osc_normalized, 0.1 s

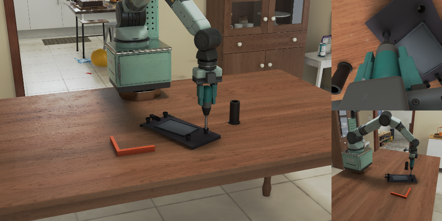R 553 99 141, 0 0 -100, -5 -100 0, 37. Camera 1975 -529 685, -89 30 -35, 32 95 -1

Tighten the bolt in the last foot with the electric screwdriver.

[0.000, 0.000, -0.003, 0.000, 0.000, 0.000, 1.00]
